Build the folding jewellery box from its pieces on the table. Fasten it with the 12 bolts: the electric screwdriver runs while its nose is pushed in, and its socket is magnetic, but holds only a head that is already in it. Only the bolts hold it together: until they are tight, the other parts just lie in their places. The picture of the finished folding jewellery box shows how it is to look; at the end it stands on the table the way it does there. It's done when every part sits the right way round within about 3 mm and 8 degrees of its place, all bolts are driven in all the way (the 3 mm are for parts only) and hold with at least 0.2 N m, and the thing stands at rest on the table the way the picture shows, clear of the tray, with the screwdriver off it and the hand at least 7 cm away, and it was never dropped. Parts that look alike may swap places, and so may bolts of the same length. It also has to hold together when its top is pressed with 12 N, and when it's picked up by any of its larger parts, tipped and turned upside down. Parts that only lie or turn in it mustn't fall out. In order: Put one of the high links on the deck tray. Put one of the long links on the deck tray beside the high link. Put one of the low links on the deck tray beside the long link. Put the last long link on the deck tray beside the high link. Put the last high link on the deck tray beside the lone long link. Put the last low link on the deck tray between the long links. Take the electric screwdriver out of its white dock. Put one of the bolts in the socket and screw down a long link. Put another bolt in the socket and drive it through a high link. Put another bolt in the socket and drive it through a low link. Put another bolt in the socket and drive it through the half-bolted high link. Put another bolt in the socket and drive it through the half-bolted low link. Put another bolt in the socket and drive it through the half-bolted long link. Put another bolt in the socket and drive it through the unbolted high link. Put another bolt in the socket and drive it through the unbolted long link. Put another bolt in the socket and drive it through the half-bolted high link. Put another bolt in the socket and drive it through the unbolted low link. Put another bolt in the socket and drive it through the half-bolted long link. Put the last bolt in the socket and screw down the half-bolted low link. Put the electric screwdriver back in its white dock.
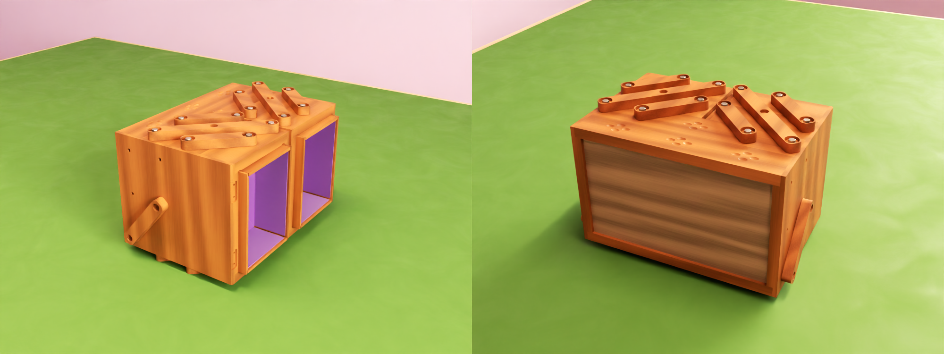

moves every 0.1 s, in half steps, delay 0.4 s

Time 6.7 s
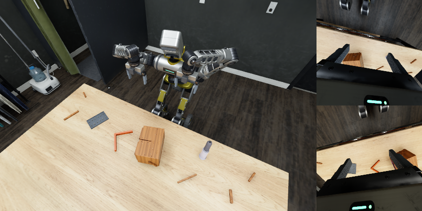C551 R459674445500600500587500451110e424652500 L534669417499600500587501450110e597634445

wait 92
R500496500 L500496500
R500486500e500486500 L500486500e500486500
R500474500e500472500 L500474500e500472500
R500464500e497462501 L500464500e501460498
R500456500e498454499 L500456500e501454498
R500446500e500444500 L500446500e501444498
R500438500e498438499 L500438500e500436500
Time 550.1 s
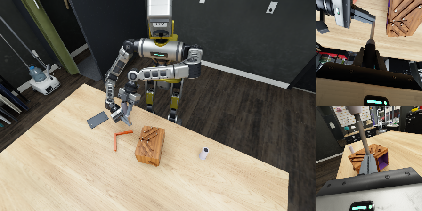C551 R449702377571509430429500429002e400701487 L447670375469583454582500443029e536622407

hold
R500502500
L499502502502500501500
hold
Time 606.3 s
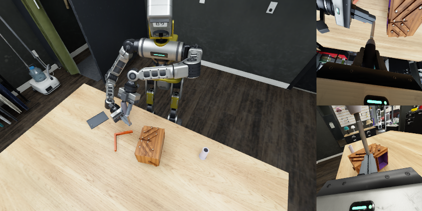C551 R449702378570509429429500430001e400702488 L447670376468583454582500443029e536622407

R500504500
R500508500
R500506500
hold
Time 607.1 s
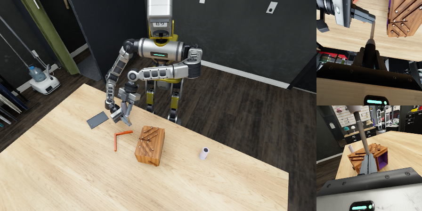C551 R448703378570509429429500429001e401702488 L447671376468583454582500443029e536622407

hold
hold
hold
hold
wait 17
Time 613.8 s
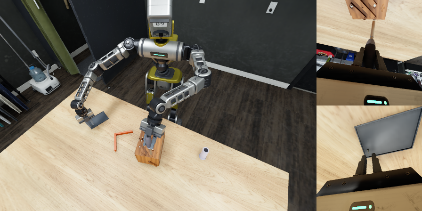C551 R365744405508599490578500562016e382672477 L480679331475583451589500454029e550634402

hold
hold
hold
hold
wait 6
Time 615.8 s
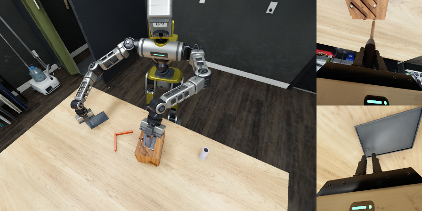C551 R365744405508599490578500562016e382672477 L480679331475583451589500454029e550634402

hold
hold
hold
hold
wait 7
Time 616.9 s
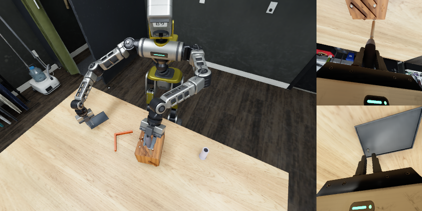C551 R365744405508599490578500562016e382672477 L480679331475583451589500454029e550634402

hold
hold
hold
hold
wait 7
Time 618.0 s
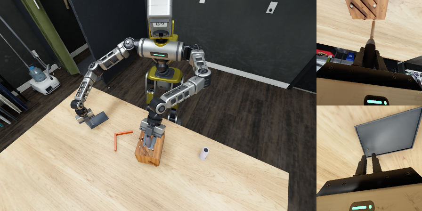C551 R365744405508599490578500562016e382672477 L480679331475583451589500454029e550634402

hold
R500500500498500499493 L502502501
R501500498495500497500 L502506501
R504502498489500491500 L502510501
R504504498483500485500 L500512500
R504506498480500483500 L500512500
R507506497478498482500 L499510502
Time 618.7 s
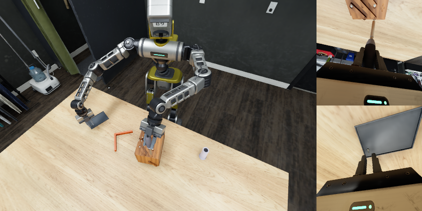C551 R365744404508599489578500562009e382672477 L480679331475583451589500454029e550634402

R507504497475498483500 L500506500
R504504498475500483500 L499504497
R504506498482500484500 L498504496
R502508497489500491500 L496502495
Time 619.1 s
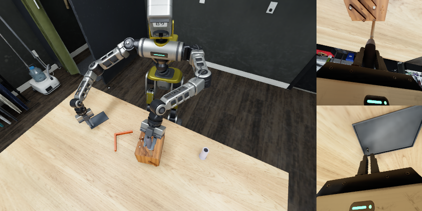C551 R366745404517596478578500562008e381673481 L480682331475583451589500454029e551635402

R501508498495500497500 L498498496
R500508500 L500498500
R498506499 L502502501
R497504498 L503502502
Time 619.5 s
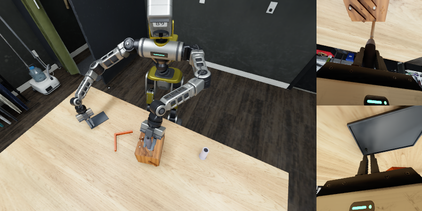C551 R367746403529588463578500563008e381676485 L479683331475584451589500455029e550636402

R496500500 L503502502
R493500503500500500500
R490500505
R488500509
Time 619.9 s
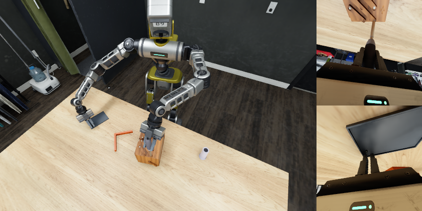C551 R367748403531587461578500563008e381677485 L479684330475584451589500454029e550636402

R488500509
hold
hold
R493500503499502502503
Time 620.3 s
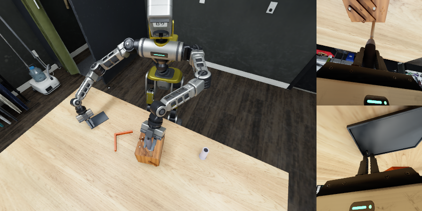C551 R366748403532587461577500563007e382677484 L480684331475583451589500454029e551636402

R493500503499502502503
hold
R492500502502500501497
hold
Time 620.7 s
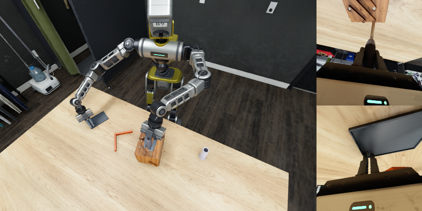C551 R366748404532587461577500563008e381677485 L480684331475583451589500454029e551636402

hold
hold
hold
hold
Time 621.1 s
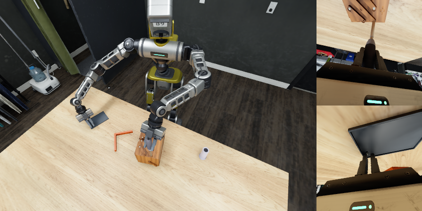C551 R365748404532587461577500563006e381677485 L480684331475583451589500454029e551636402

R499500502504500505500
R497500505511500509500
R496500507516500512500
R495502504518500516500
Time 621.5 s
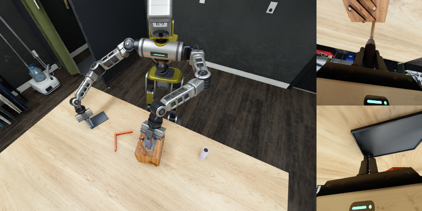C551 R365748404531587462577500563004e381677485 L480684331475583451589500454029e551636402

R498504503520500517500
R499502502522500518500
R498502503524500519500
R498502503525500520500
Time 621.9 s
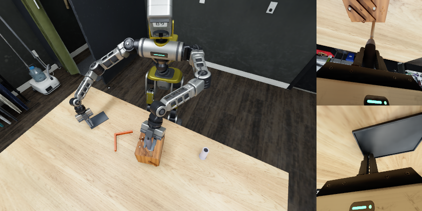C551 R364748405525592470577500563004e381676484 L480684331475583451589500454029e551636402

R498504503525500520500
R498504503525500520500
R499504502516500512500
R500506500
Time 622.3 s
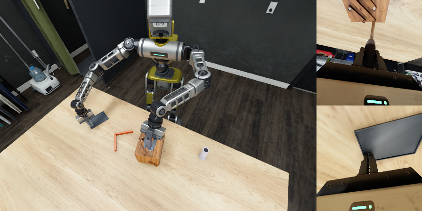C551 R364749406511598486577500563004e382674479 L480684331475583451589500454029e551636402

hold
R500504500500500500500
R500504500500500500495
hold
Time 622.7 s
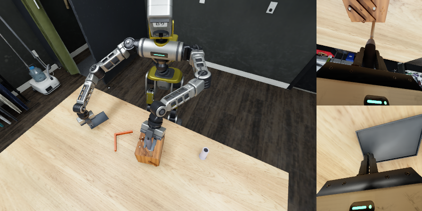C551 R363750406500600500577500563004e385673472 L480684331475583451589500454029e551636402

hold
R501504503500500500500
hold
hold
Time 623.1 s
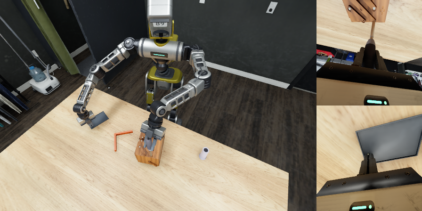C551 R363750406500600500578500563002e385673471 L480684331475583451589500454029e551636402

hold
hold
hold
hold
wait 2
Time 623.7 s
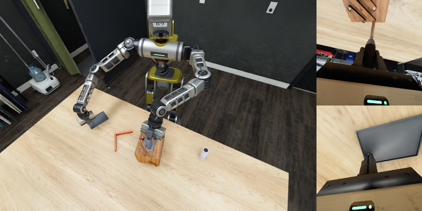C551 R363750406499600500578501563002e385673472 L480684331475583451589500454029e551636402

hold
hold
hold
hold
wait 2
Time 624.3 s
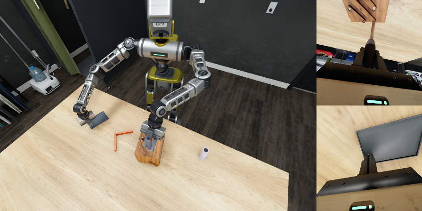C551 R363750406499600500578501563002e385673472 L480684331475583451589500454029e551636402

hold
hold
R501498503
R501484503 L500502500
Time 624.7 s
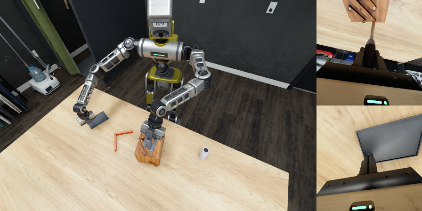C551 R363750406499600500578501563002e385673472 L480684331475583451589500454029e551636402

R511466497497492498500 L500504500
R530452490491478492500 L499506502
R545452483486462489500 L499510502
R552462480480446486500 L500514500
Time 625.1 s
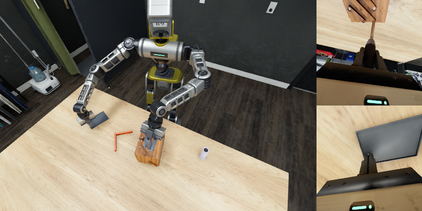C551 R363749407500600500577500563002e385673472 L480684331475583451589500454029e551636402

R556474478474438484500 L501516498
R557482476471436487500 L500514500
R558486477468438490500 L500514500
R559486475465438493500 L498514499
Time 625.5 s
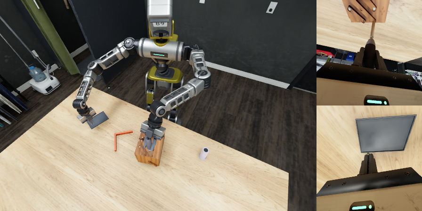C551 R371739404506600492562502578002e381670477 L480685331475583451589500454029e551637402

R558486477463438496500
R558486477462440498500 L499514497
R560486478459442499500
R559488480457444502500
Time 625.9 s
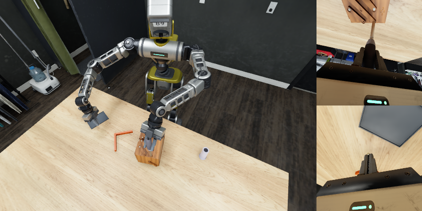C551 R383735399522595477520519596002e379670482 L480685331475583451589500454029e551637402

R557488479453446504500 L498514499
R558488477452448506500
R558488477450452509500 L500516500
R560488478447454510500
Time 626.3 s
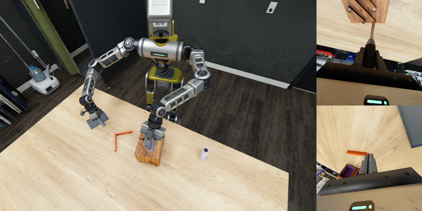C551 R396732395537585463478547585002e379672485 L480685331475583451589500454029e550637402

R559488480445454514500
R557486479444458515500 L499514497
R557486479443462517500
R556488480440464518500
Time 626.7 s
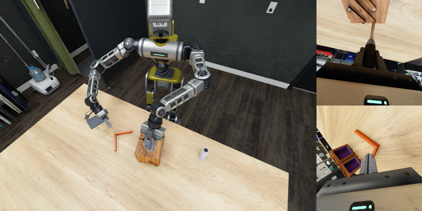C551 R409729390549571450448570548002e380677488 L480686331475583451589500454029e550637402

R556486480439466519500
R554484481438470521500 L500514500
R554482481437474523500
R554480481435478522500
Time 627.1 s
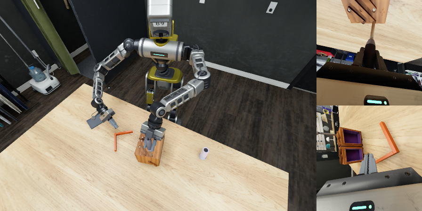C551 R422726386559553440432573497002e384684490 L480686331475583451589500454029e550637402

R555478482434480523500 L499514497
R555474482436484525500
R551464484443490521500 L498514499
R542454485455494517500
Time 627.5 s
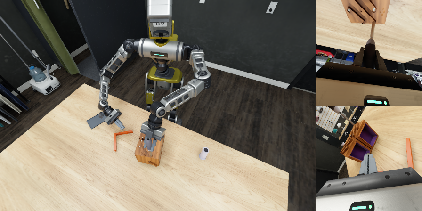C551 R434722382566533433427549452002e391694490 L480686331475583451589500454029e551637402

R529454487471496513500 L498514499
R516466493487498506500 L500514500
R505478496 L500516500
hold
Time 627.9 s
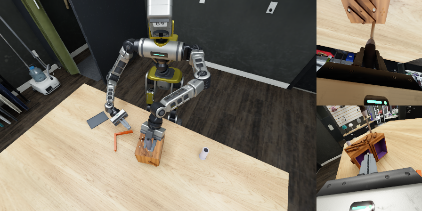C551 R446715379570512429428509431002e402704489 L480686331475583451589500455029e550637402

hold
R500502500
L499516497
hold
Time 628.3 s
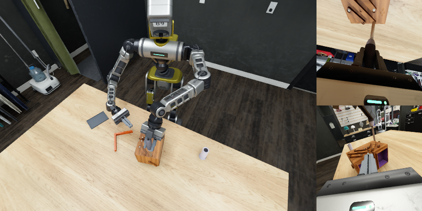C551 R449708378570508429429500430002e403704488 L480686331475583450589500455029e551638402

hold
L500516500
hold
hold
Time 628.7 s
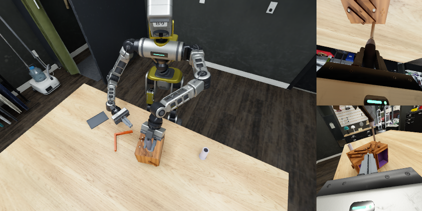C551 R449708378570508429429500429002e403704488 L480687331475583451589500454029e550638402

hold
L500516500
hold
hold
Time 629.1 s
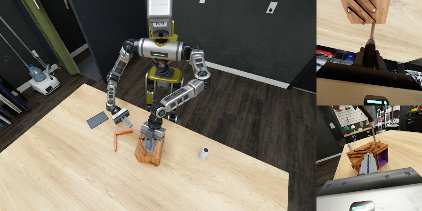C551 R449708378570508429429500429002e403704488 L480687331475583450589500455029e551638402

hold
L499516497
L499512497501498498500
L501504498501494498500
L500496500500494500500
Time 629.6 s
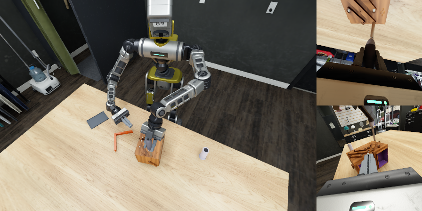C551 R449708378570508429429500429002e403704488 L480687331475583450589500455029e551638402

L500494500
L500490500
L500476500
L496454507
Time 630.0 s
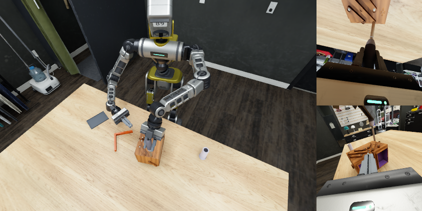C551 R449708378570508429429500429002e403704488 L480686331476583450590500457029e550637402

L485438521500502500500
L469432540500504500500
L458434561500508500500e494454510
L450444575500510500500
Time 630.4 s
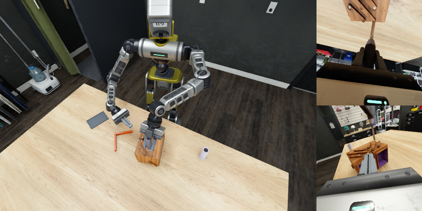C551 R449708377570509429429500429002e403704488 L480683331477583450591500457029e550636402

L446460582501508498500
L439472585501508498500
L437480586500510500500
L437490586502510501500
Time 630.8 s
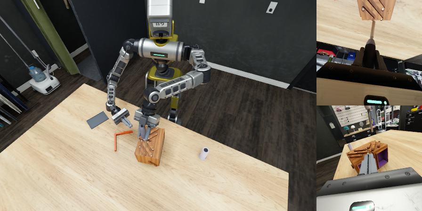C551 R449708378570508429429500429002e403704488 L472668341474583451589500453029e549628403

L439500585502508501500
L446514577500508500500
L460528558499506502500
L477536535500504500500
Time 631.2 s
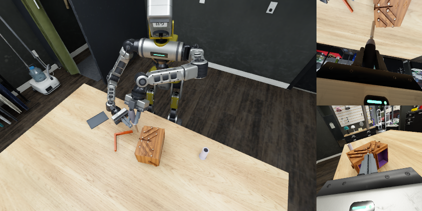C551 R449708378570508429429500429002e403704488 L459663360472584453585499448029e544622406

L490534517
L496522507
L499508502
hold
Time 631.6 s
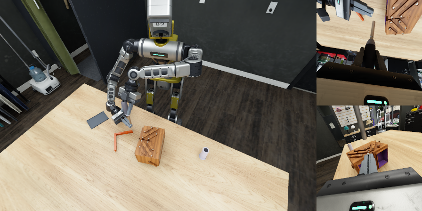C551 R449708378570508429429500429002e403704488 L448667374469584454583500444029e537621407

hold
hold
hold
hold
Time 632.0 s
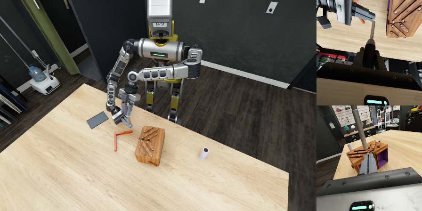C551 R449708378570509429429500429002e403704488 L447671376469584455582499443029e536623407

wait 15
R502496501
R503492499
R503486499
R504482500
R502484501
R500488500
R500490500
